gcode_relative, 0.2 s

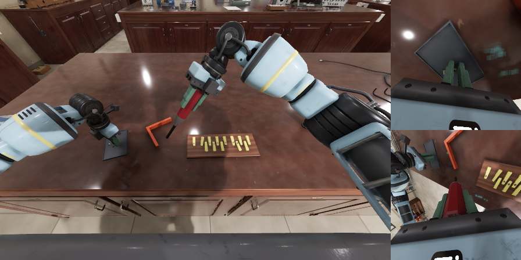R 551 20 221, -22 55 -81, 31 -75 -59, 33. L 545 354 15, 0 0 -100, -52 -85 0, 11. Base. Head 0 50. Camera 205 0 506, 64 0 -77, 0 -100 0

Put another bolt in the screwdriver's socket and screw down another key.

T1 G91 G1 X0.0 Y0.0 Z0.0 A0.0 B0.0 C0.0 S0.0
T2 G91 G1 X0.0 Y0.0 Z0.9
